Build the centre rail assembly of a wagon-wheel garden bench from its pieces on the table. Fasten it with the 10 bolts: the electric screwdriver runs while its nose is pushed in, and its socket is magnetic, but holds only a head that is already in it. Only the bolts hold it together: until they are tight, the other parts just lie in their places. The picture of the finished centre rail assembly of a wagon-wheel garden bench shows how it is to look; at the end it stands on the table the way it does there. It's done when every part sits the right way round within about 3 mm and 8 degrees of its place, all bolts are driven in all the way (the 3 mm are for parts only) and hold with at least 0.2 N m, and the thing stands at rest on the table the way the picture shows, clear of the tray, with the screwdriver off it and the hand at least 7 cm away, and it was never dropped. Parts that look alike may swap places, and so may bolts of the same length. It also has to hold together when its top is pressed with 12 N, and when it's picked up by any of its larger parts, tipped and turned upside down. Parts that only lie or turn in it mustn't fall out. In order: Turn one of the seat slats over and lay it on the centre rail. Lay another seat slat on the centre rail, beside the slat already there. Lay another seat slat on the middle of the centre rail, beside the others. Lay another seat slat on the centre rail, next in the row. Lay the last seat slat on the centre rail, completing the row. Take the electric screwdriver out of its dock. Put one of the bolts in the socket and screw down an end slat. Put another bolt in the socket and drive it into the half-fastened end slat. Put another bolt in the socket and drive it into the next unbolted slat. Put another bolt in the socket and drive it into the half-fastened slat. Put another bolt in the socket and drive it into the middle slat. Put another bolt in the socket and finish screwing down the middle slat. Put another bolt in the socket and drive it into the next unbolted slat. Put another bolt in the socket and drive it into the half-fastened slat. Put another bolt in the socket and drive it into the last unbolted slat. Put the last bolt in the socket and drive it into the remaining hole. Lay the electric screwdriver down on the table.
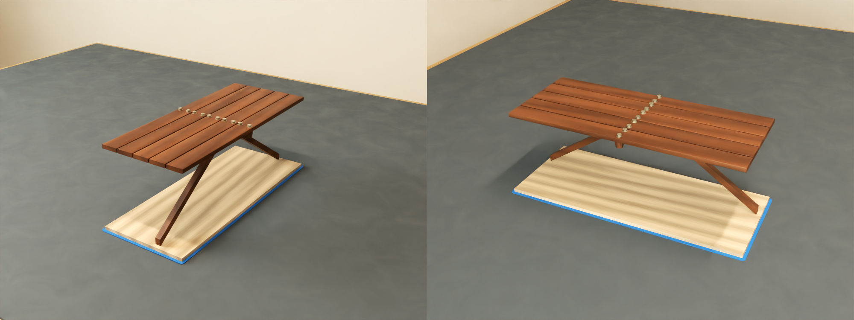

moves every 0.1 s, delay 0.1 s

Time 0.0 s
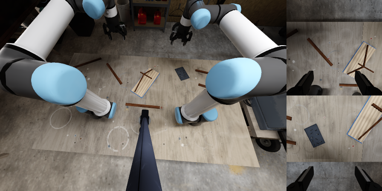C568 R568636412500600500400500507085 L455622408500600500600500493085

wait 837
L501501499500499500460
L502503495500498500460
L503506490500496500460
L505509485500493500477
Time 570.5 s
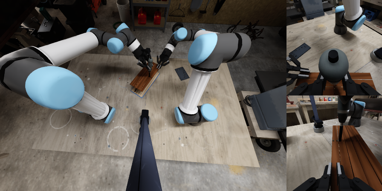C568 R535675389451549428417499556010 L513646367561568460444501417031

L500494500
L500491500
L500490501
R501501501 L500492500
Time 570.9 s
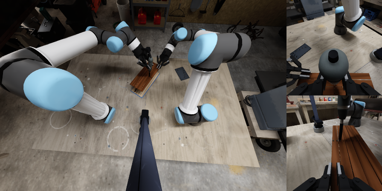C568 R535675389451549428417499556010 L513643367561568460444501417031

R502497503
R505492507500500500500
R507486511
R510485513500501499500
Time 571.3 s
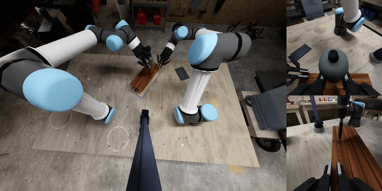C568 R537673391451549428417499556010 L513642367561568460444501417031

R514487514501503497500
R517492513502505494500
R518499510503508490500
R517505505503510488500
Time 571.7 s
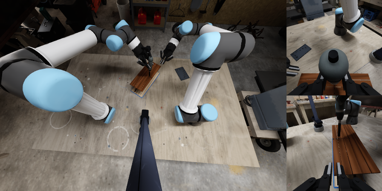C568 R543668397450554432421504561010 L513642367561568460444501417031

R518508504504511487500
R519509504505512486500
R518510503505511486500
R518510503505511486500
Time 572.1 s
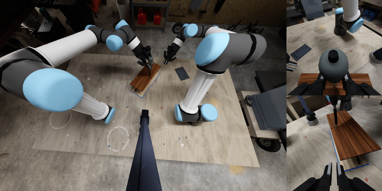C568 R552672399452569445436515575010 L513642367561568460444501417031

R518509503505511486500
R518509503505512486500
R519509503505512486500
R519509504505511487500
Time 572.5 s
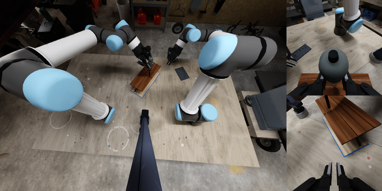C568 R560676400459581458454522586010 L513642367561568460444501417031

R519509504505511486500
R519510503505511486500
R518509503505511486500
R518509503505511486500
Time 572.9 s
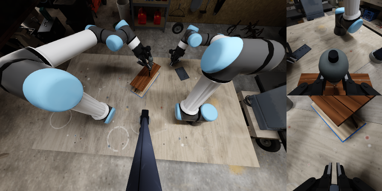C568 R567680401468589468471523593010 L513642367561568460444501417031

R518508503505511486500
R519509503505511486500
R519509503505511486500
R518509503504511486500
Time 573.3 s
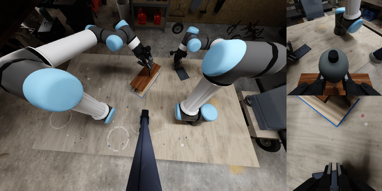C568 R577684403485597479495520598010 L513642367561568460444501417031

R518509503504511486500
R519509503505511486500
R519508503505511486500
R519508503504511486500
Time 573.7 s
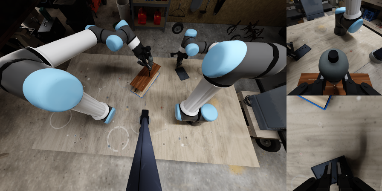C568 R585688404501599487515513598010 L513642367561568460444501417031

R518509503504511486500
R517510502504510487500
R515511502504509489500
R512514502503507491500
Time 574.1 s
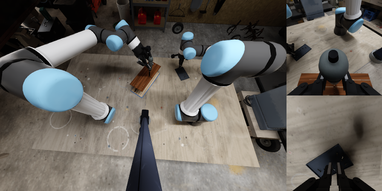C568 R592691405516598490530505595010 L513642367561568460444501417031

R507519501
R502520500501501498500
R500516500
R500510500
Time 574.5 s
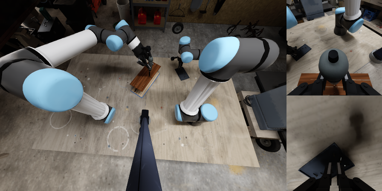C568 R594699405521597491535501594010 L513642367561568460444501417031

R500505500
hold
hold
hold
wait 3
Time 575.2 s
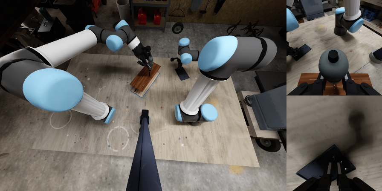C568 R594701405522597491535501594010 L513642367561568460444501417031

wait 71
R500501500500499500500
R500502500500498500500
R500504500500498500500
R500505500500498499500
R500506500500498499500
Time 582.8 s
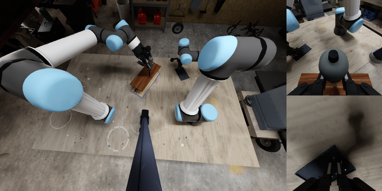C568 R594702406522597492533501594010 L513642367561568460444501417031

R500506500500499500500
R500506500
R500505500
hold
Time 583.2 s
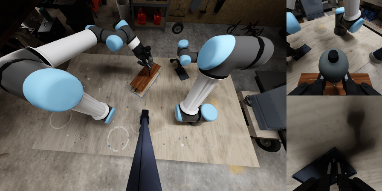C568 R594705406522597492532501595010 L513642367561568460444501417031

R500501500500500500490
hold
R499498499
R500500499
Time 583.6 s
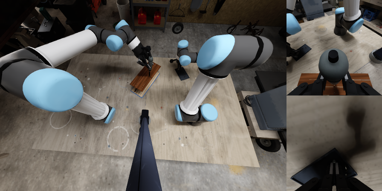C568 R594705406522597492532501595002 L513642367561568460444501417031

R500501500
hold
hold
hold
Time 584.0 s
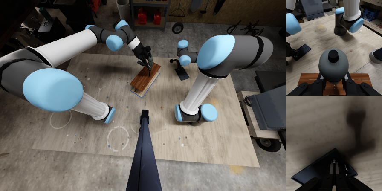C568 R594705405522597492532501595002 L513642367561568460444501417031

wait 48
R500496500 L500496500
R500492499 L501492500
R501485499 L507490503
R501479500 L514491506500499500500
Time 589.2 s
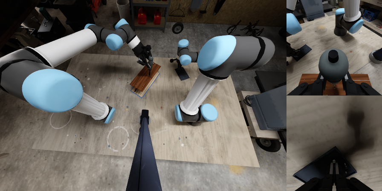C568 R594702405523597492532500595002 L515639367561568460444501417031

R501472501 L522493508500498500500
R500468501499500501500 L527492510500497500500
R497464500498496508500 L532490513500496500500
R494462499496490516500 L538489515500496499500
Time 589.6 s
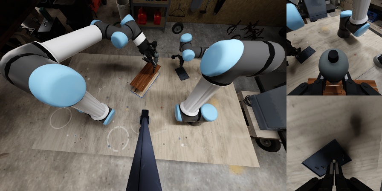C568 R594688405518598492529502596002 L526636372562569462448500415031

R492471498495486523500 L541490516500496499500
R491483497494484528500 L543490517500495499500
R490490496493483531500 L544489517500495499500
R490490496493482532500 L545487517500495499500
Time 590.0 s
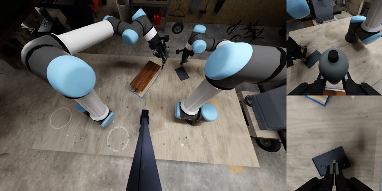C568 R590679404483597485502516599002 L545631379564569466453500412031

R490490496493482532500 L543487517500495499500
R490490496493481532500 L541489517501495499500
R490490496492481532500 L536493517501496498500
R491490496492482532500 L531498515500496498500
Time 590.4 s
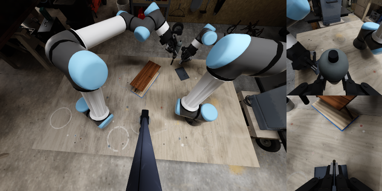C568 R586674402449579467467517593002 L563627386566569470458500409031

R492490496492482531500 L523505513
R491490496493483530500 L515510511
R489493494493485527500 L509510509
R488497491494487523500 L506507506
